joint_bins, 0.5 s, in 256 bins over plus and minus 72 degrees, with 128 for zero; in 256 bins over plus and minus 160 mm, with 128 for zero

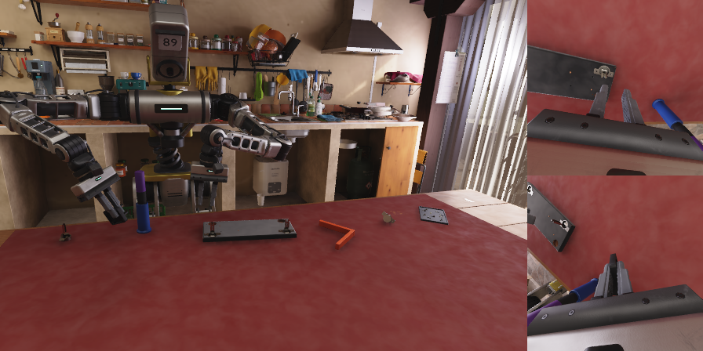R joints 96 59 -112 109 -75 48 -2, 433 -177 894, 11 47 -88, 69 -67 -28, 9. L joints 61 30 -65 106 71 -99 61, 410 80 895, -1 -11 -99, -12 -99 12, 26. Torso joints 400. Base. Camera 1374 -46 1274, -91 30 -29, 30 95 3

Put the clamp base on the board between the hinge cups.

113 122 138 122 165 115 155 0 121 124 149 138 140 148 144 116 128 128 128 128
